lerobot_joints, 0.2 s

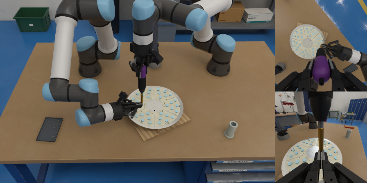R joints -3 28 95 60 36 22, 525 -120 169, -48 83 -27, 87 50 0, 2. L joints 38 26 54 81 90 84, 512 -101 371, 1 0 -100, 72 -69 1, 35. Camera 1305 -138 1034, -71 2 -70, 2 100 0
{"right_j1.pos": -3.5, "right_j2.pos": 28.4, "right_j3.pos": 94.7, "right_j4.pos": 59.7, "right_j5.pos": 36.4, "right_j6.pos": 22.2, "right_grip.pos": 2, "left_j1.pos": 38.1, "left_j2.pos": 26.2, "left_j3.pos": 54.1, "left_j4.pos": 80.8, "left_j5.pos": 90.5, "left_j6.pos": 84.2, "left_grip.pos": 41}

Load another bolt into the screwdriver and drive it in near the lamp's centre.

{"right_j1.pos": -3.5, "right_j2.pos": 28.4, "right_j3.pos": 94.7, "right_j4.pos": 59.6, "right_j5.pos": 36.4, "right_j6.pos": 22.1, "right_grip.pos": 0, "left_j1.pos": 37.8, "left_j2.pos": 25.9, "left_j3.pos": 54.6, "left_j4.pos": 81.1, "left_j5.pos": 90.0, "left_j6.pos": 101.6, "left_grip.pos": 29}
